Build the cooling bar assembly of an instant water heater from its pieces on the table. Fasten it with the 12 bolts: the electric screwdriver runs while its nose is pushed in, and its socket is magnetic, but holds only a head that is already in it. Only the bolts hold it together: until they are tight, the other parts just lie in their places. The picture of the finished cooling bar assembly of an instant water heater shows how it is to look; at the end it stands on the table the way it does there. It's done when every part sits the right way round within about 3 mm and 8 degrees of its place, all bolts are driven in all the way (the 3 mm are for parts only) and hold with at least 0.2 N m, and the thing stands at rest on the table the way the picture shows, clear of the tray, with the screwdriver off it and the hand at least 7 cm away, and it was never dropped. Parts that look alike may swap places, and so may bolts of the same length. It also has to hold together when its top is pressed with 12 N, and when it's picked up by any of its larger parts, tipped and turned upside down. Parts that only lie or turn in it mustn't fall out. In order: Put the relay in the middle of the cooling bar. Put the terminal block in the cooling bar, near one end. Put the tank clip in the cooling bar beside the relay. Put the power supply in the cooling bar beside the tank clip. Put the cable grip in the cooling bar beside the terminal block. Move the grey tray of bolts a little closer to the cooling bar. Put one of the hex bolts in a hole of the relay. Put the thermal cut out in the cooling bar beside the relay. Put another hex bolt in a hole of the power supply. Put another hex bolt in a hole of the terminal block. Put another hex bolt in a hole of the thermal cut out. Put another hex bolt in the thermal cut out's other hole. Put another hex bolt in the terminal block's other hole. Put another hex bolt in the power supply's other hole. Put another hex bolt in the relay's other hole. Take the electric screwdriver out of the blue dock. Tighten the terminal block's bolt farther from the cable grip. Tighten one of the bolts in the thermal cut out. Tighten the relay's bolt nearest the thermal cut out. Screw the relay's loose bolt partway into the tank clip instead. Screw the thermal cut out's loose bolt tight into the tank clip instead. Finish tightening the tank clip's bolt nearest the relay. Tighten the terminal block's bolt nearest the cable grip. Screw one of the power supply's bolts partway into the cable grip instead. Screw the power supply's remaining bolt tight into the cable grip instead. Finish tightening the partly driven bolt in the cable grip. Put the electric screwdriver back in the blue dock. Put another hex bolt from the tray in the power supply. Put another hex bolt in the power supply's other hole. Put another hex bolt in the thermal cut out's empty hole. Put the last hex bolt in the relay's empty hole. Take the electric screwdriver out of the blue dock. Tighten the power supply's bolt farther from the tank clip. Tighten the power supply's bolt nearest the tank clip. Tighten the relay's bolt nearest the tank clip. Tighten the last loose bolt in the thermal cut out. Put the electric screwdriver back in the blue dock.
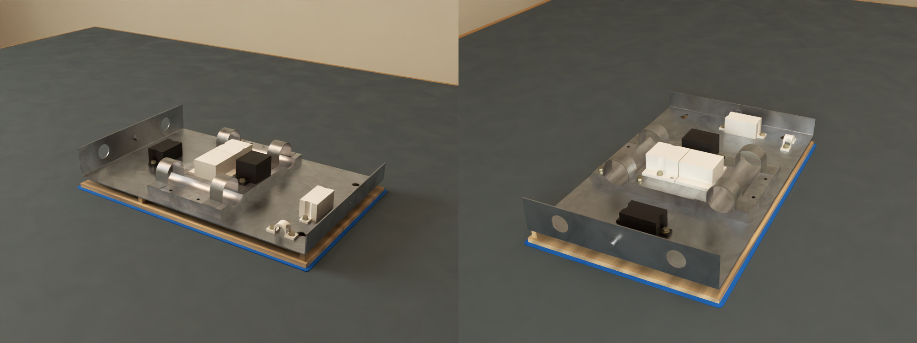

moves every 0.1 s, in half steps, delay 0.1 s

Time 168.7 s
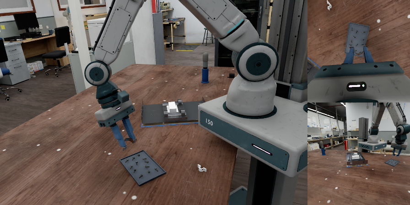C524 R470603406526596485430508429030e506479430

R492502552513534511500
R493502554512534509500
R495500554512536507500
R495500554514536507500
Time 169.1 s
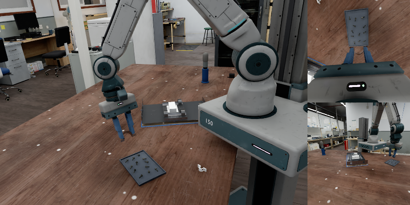C524 R468604417515598489414508450030e510475431

R495500554514536505500
R495500554514534505500
R497498554514534503500
R500498552516536501500
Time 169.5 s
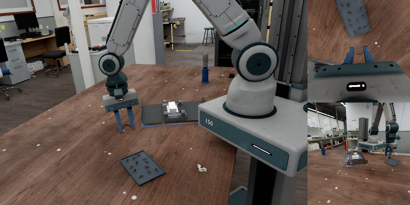C524 R467604429509600496403507475030e512473430

R503500554516536501500
R505500554518534501500
R507498556518534499500
R506500552518534497500e489506475
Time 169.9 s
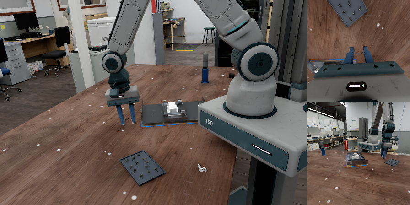C524 R468603440508600505400508502030e513473427

R506502552518534497500
R509502554518534497500
R511500556516534497500
R513498555516536497500
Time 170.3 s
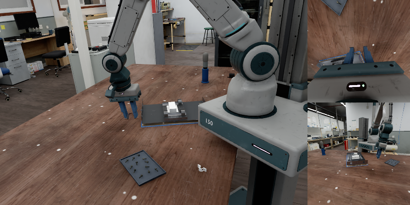C524 R469604452513598515404508528030e510475423

R513498555516536497500
R517498557516534495500
R519500559514534493500
R519500557514536491500
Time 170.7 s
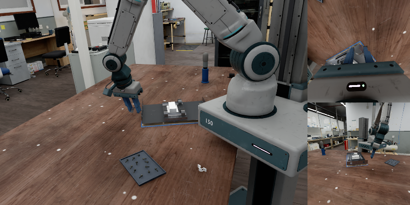C524 R472603464520596522415506553030e507477422

R519502555512536489500
R519502553512534489500
R523502553511534487500
R525500553513534487500
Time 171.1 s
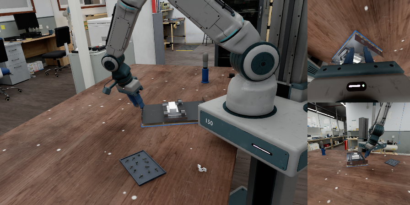C524 R477604476533592523432506573030e501483423

R527500553513534487500
R529500555513534485500
R533502559511534485500e467542520
R537504558511534485500
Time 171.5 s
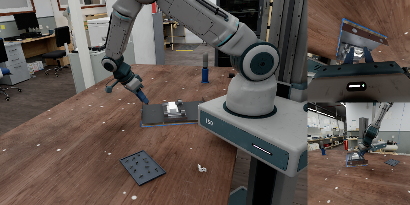C524 R482604487548585521454504589030e495490427

R541508558511532485500
R547510558509534484500
R555510557505534484500
R557514551503532484500
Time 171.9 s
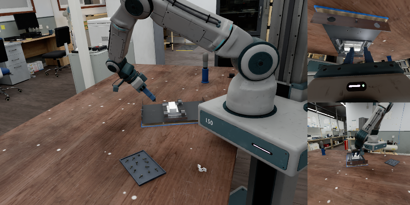C524 R492605499561578513478501598030e489500434

R556520545505530486500
R544528534503522488500
R527536521502514492500
R514536509502506496500
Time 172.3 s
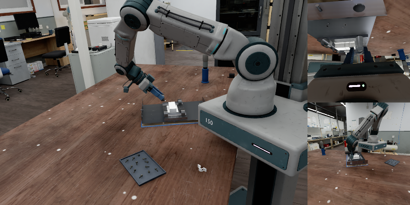C524 R502610508570571502497500600030e486509445

R506528504
R502516502500500500500
hold
hold
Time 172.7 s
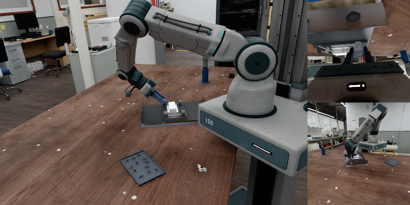C524 R503615509571570501499500600030e485515448

hold
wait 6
R498506498
R498510498
R498510500
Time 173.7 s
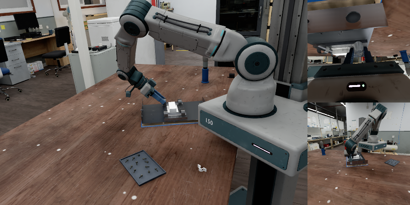C524 R503616509571570501499500600030e485515448

R500506500
R500504500
R500504500
hold
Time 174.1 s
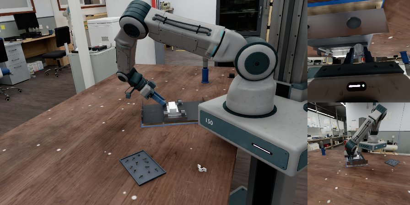C524 R503617509571570501499500600030e484516448

hold
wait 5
R502500500
hold
hold
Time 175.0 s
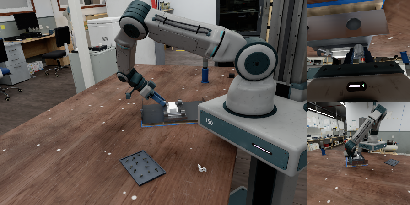C524 R503618509571570501499500600030e484517448

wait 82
R500500500500500500515
R500500500500500500506
hold
hold
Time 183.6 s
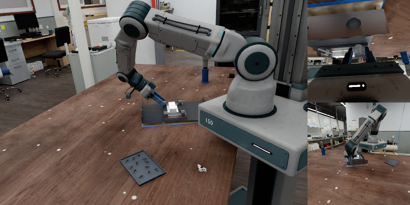C524 R503618509571570501499500600036e484517448

R498496498
R492478496
R481462489500500502500
R465460474500496506500
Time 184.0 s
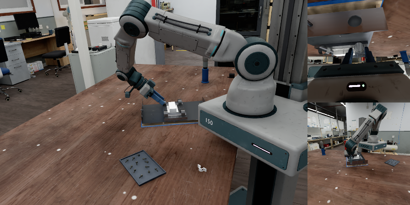C524 R502615509571570501499500600036e485515448

R448466454498494508500
R433476435499490512500e503468446
R428486425499488514500
R432490415499488514500
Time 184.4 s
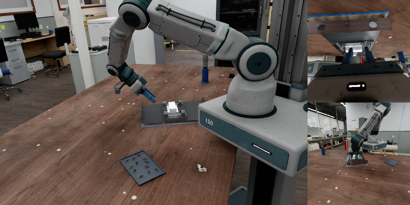C524 R490609498565576504493500600036e486508440

R440490411499490514500
R449494404497490516500
R455498398497488516500
R461498398497488514500
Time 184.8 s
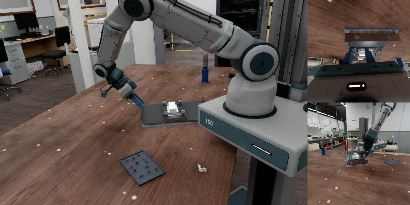C524 R478607478556582508485501599036e488500427

R467498397497488514500e519470437
R471498395497488514500
R475498391497488514500
R479498391495490514500
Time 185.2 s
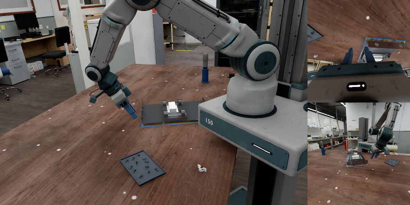C524 R471607456546588511476500597036e493494414

R483498393495490514500
R489498392495488514500
R497500390495488514500
R503500390495490512500
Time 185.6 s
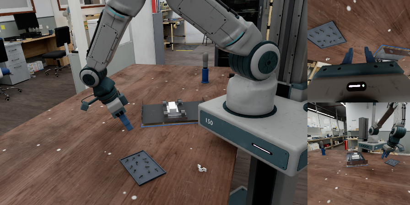C524 R468606433536593512468501595036e500487403

R507498392495490512500
R511498393495488514500
R517500393495488512500
R523500393495490512500e544482456
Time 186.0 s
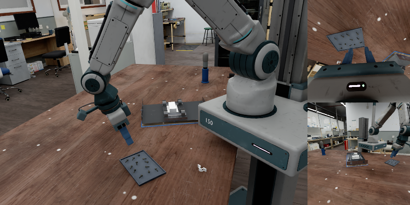C524 R470606410526596511460500592036e508482394

R527500393495490512500
R533498396493490512500
R539498398492490510500
R541500398492490510500
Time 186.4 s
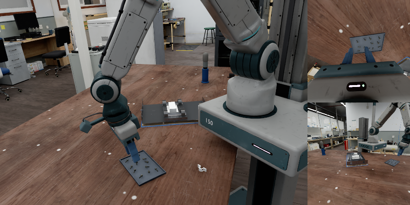C524 R476606387516598508453500588036e517478386

R541502398494490510500
R535504396494490510500
R527508395494492508500
R521510393494492508500
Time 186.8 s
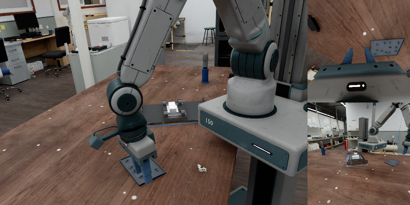C524 R485607365508600505447500585036e526476378

R517512391496494506500
R513512389496494506500e525526445
R509512389496494506500
R509514397494494506500
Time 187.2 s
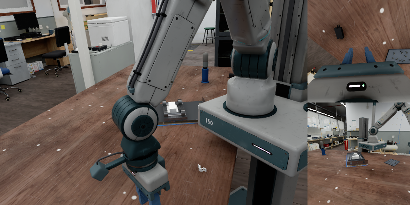C524 R488609342503600503443500582036e532480368

R508520414
R503528440496498502500
R500534466498498502500
R497528488
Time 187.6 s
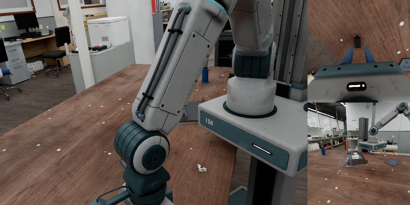C524 R489614326501600500441500580036e534487359

R498520498
R498510500
hold
hold
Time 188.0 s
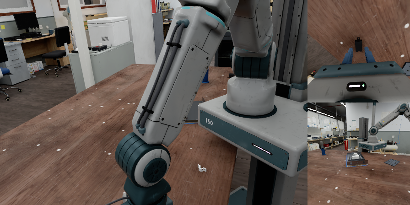C524 R489618325500600500440500580036e533490357

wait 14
R498506500500502500500
R496518498500508500500
R494526496500510500500
R496524498500506500500
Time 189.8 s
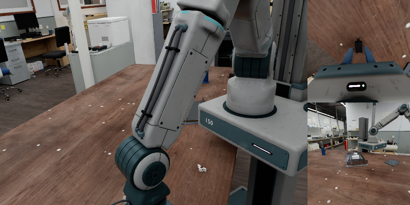C524 R488620324500600500443500582036e532491356

R498518500
R500516500500502500500
R500512500
hold
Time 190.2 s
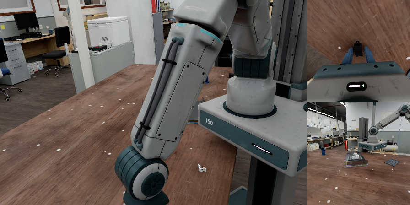C524 R488625324500600500445500584036e531495354

hold
R500500500
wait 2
R500500500500500500494
hold
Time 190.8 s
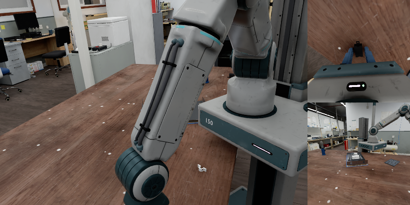C524 R488625324500600500445500584036e530495354

R500500500500500500494
hold
R500500500500500500494
hold
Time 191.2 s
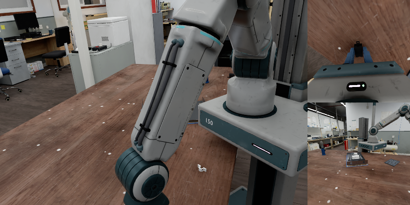C524 R488625324500600500445500584023e530495354

R500500502500500500494
hold
R500494500
R500480500
R500474500
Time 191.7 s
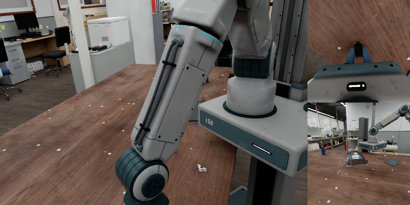C524 R488625324500600500445500584023e530495354

R500476500
R500486500
hold
hold
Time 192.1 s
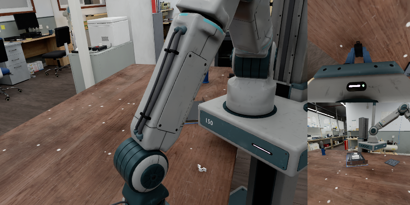C524 R488620324500600500445500584023e532492355

hold
R500500502
hold
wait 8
R500490504
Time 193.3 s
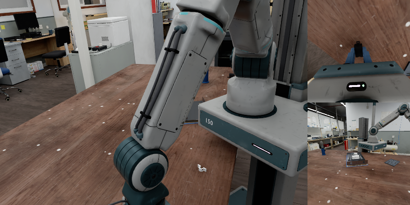C524 R488620324500600500445500584023e532492356

R501474512500498500500
R502472536500494500500
R501484570500490500500
R500494594500488500500
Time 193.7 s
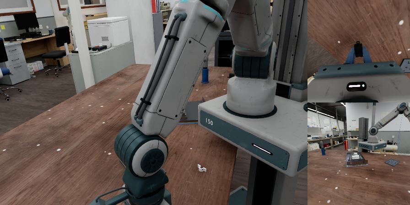C524 R488616330500600500443500582023e533488359

R497494604500488500500
R497496608500486500500
R497498608500484500500e475474557
R495498608500484500500
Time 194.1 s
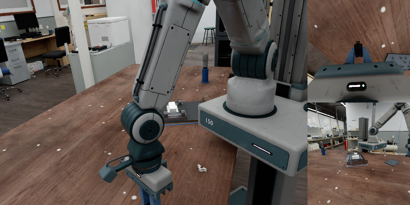C524 R488615352500600500435500576023e528481370

R493496606502484498500
R491496607502482498500
R489498607500482500500
R489498609500480500500
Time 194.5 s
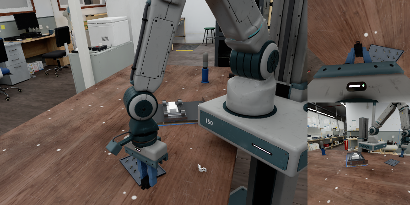C524 R486614375500600500426500567023e522476384

R485496609500480500500
R487496607500480500500
R489498605502480500500
R491498605502480500500
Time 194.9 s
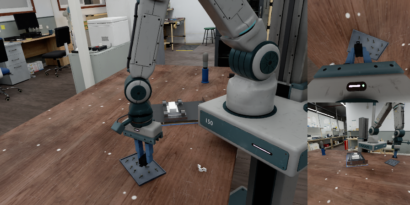C524 R483614398500600500417500555023e516473401

R489496605500478500500
R487496607500478500500
R487498609500478500500
R491500609502480500500
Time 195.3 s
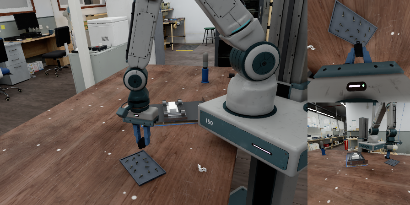C524 R481613420500600500409500541023e513473417

R501500606502480500500
R509498604500480500500
R513496605500478500500
R515494607500480500500
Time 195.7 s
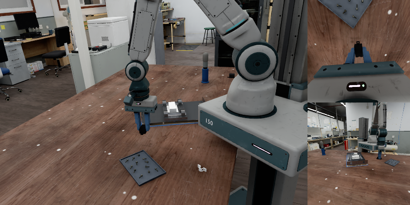C524 R481613443500600500404500527023e513473434

R519496609500480500500e523502569
R521496609500482500500
R523496607502484500500
R521496607502484500500
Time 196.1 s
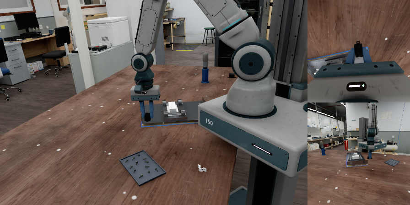C524 R485612466500600500401500513023e518473450

R519496605500484500500
R515502599500488500500
R512510586500490500500
R507520562502492500500
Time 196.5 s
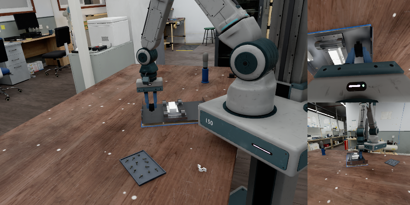C524 R488612487500600500400500502023e524476464

R506530536
R503530516
R500524506500500502500
R500514500
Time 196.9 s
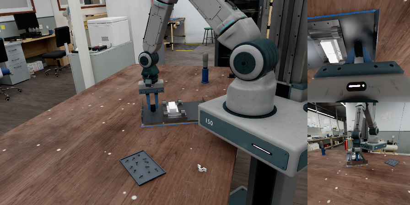C524 R489618494500600501400500499023e524481471

hold
hold
R500500500
hold
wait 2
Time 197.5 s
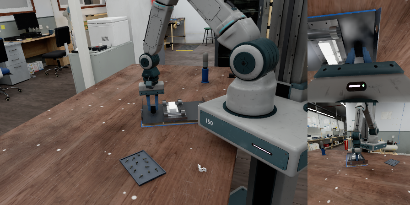C524 R489619494500600501400500499023e523482472

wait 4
R500502500
R500508500
R500510500
R500508500500498498500
R500504500
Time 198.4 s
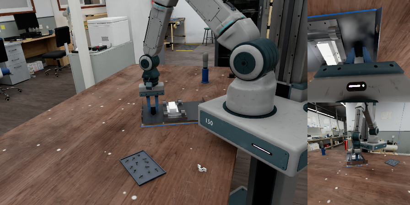C524 R489621494500600501400500499023e522483472

R500504500500500500500
R498506500
R498508498
hold
hold
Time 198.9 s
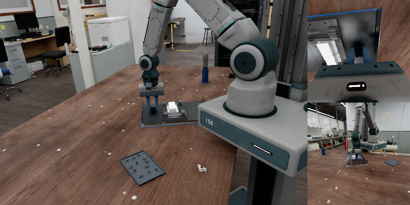C524 R489621494500600501400500499023e522483472

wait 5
R498502498
R498500498
R498500498
hold
R500500498
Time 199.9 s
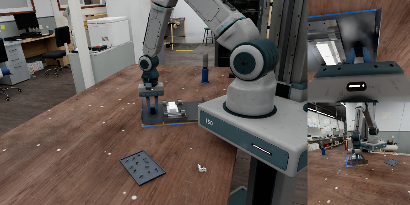C524 R489621494500600501400500499023e522483472

R500504498
hold
R500506498
R500504498
hold
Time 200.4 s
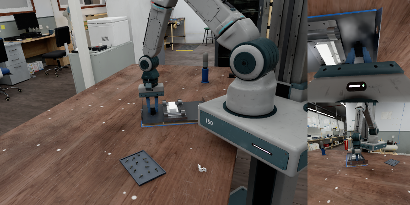C524 R489621494500600501400500499023e521484472

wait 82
R500504498500500500514
R500504498500500500506
R500502500500500500494
R500498500500500500496
